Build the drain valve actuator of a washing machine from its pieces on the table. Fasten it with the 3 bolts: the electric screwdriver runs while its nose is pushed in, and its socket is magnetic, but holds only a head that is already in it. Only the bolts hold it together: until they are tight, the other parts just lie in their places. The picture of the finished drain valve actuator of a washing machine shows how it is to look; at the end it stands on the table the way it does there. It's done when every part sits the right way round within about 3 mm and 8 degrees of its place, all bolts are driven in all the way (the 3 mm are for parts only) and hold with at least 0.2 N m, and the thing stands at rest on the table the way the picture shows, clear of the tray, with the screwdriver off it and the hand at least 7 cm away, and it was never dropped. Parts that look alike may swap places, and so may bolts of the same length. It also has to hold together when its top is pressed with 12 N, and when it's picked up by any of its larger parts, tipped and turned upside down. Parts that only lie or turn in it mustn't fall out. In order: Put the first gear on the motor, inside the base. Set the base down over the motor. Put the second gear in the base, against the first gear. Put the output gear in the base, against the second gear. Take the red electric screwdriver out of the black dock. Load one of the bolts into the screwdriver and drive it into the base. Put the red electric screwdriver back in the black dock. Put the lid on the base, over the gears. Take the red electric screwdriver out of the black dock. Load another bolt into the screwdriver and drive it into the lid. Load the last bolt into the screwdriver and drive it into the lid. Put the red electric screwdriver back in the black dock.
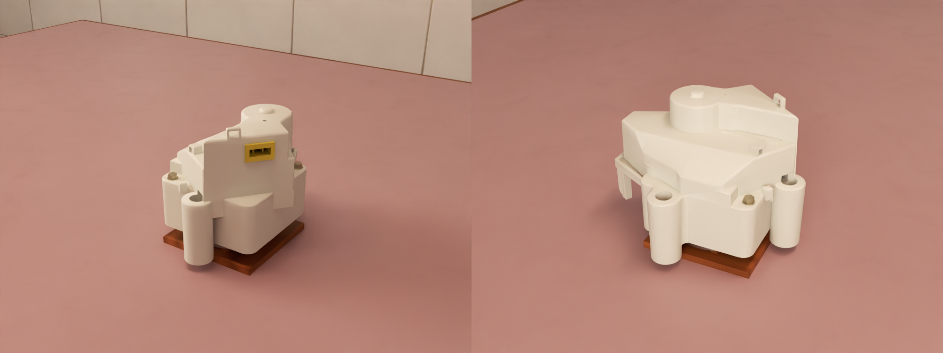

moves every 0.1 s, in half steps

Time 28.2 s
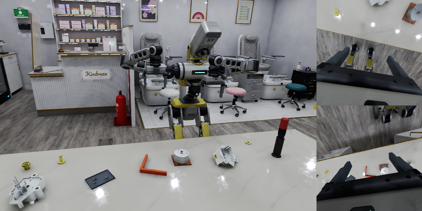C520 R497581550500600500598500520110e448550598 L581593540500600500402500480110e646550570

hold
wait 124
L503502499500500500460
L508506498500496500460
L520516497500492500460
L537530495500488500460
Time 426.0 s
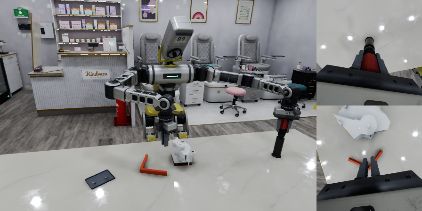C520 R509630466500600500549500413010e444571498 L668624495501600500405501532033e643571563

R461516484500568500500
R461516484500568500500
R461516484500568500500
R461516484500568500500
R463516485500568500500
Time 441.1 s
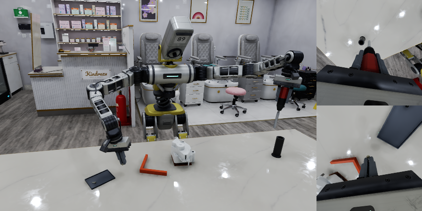C520 R463648455523597505403523512003e417579514 L654581493494600498414496551033e640554558

R543492525487436482500 L412478496495538513500e505480516
R543490525485438481500e494506508 L412490496493538512500e504488514
R543492525484438480500 L412498494493538512500
R540492526481438481500 L411500493491540513500
R543490525479438480500 L410498490491540513500
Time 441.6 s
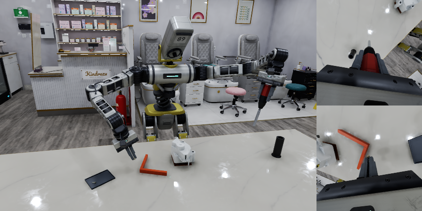C520 R474646462536593507419535453003e415580516 L630579492482598496439492579033e641553561

R543490525477440479500 L411498493489538512500
R542492527476440481500 L410498490489538512500
R540492528475442480500 L412500491487538511500
R540490526473442479500 L412502491487536511500e495502488
R540490526471442478500 L413502492487536511500
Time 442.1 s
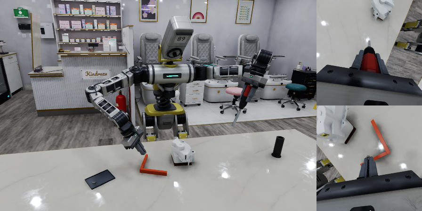C520 R486643469549586510466530411003e414583518 L606579490470595494471497596033e640554558

R543490525469444477500 L413504492484536512500
R543492525469446477500 L413508492483536511500
R543488525468448479500 L413512492483536511500
R544486524469452481500 L412512491483536511500
R541478517478466486500 L412516494482536508500
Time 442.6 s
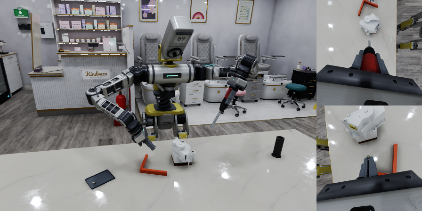C520 R498640476560579513516504401003e414586519 L582583487458590492505512599033e638558552

R536468513489484492500 L412518494479534509500
R530468507 L413518492479534509500
R522474505498498499500 L415522493479534509500
R514482503 L413526492479532509500
R512486504 L413526492476532510500
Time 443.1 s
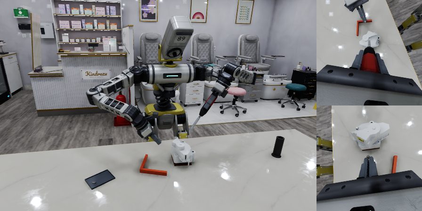C520 R504633477561578513520500402003e416585517 L558589485448584489534532588033e632563544

R508490502 L415528493475532509500
L415530493476532507500
L418530492477530508500
L425526492477526508500
L442520494483520507500
